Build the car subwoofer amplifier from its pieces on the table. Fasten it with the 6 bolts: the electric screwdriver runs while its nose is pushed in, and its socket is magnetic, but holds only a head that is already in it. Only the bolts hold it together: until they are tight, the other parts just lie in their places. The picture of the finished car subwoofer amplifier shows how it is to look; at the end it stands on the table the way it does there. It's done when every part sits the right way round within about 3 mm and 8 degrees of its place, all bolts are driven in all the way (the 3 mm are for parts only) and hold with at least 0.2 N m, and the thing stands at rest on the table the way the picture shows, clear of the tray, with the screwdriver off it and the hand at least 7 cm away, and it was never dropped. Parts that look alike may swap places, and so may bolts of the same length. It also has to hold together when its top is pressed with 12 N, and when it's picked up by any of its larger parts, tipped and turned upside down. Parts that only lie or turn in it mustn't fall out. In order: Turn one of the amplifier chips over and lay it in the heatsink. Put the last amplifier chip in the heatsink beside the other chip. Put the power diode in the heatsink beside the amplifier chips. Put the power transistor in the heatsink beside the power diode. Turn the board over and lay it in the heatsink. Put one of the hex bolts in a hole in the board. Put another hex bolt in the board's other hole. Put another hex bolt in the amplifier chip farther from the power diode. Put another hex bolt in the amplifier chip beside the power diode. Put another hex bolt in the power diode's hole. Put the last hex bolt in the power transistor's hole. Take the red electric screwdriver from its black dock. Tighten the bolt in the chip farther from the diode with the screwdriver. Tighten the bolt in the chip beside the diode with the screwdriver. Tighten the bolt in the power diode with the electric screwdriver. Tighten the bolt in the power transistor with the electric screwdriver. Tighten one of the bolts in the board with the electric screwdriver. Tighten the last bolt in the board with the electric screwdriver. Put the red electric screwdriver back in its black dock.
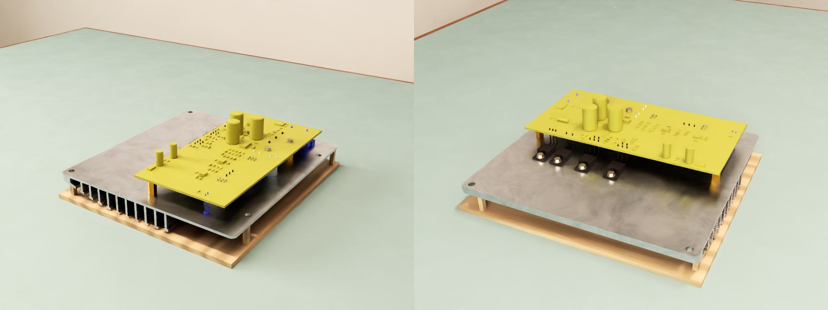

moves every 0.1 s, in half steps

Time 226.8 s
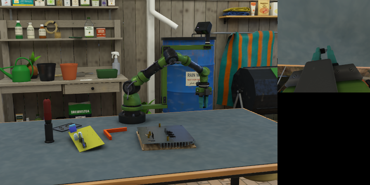C510 R603615741500600500409500459024e544530698

R505446421499506501500e464478468
R500454412500506500500
R495464402500508500500
R492472397500506500500
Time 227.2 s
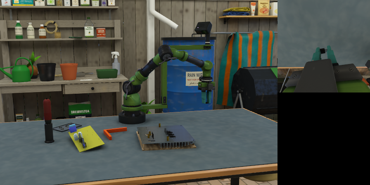C510 R604605722500600500407500464024e536525691

R490478394500506500500
R487484394499506501500e462494462
R481488394499506501500
R478490394500504500500
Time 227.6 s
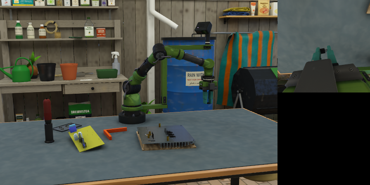C510 R600601699500600500405500468024e527523683

R474490395500504500500
R470492397500506500500
R467496400e462500470
R463498401499504501500
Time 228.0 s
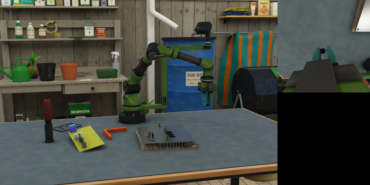C510 R594600676500600500404500471024e518522676

R459500403499506501500
R453500403
R450502405500504500500e460504475
R449504410500506500500
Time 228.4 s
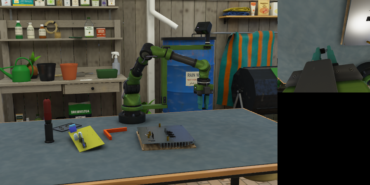C510 R584600655500600500403500474024e510523671

R444504414
R440502418499504501500
R435502418500506500500e459504482
R427506417500506500500
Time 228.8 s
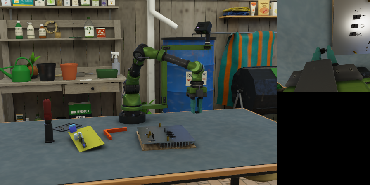C510 R571600637500600500402500478024e502524667

R425514420499506501500
R423518424499506501500
R423520427500506500500e457516480
R425522428500508500500
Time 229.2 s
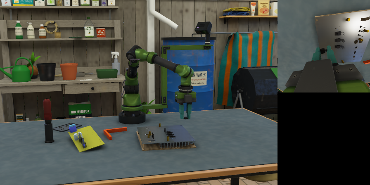C510 R556603621500600500402500482024e493526663

R430528437500508500500
R437536444500508500500
R452546458499506501500
R469550472499506501500
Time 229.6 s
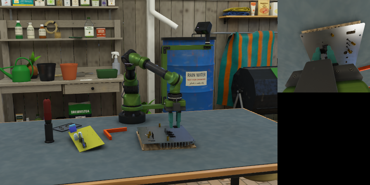C510 R541612607500600500401500488024e488531659

R483546486
R491540494
R497530500
R501518501
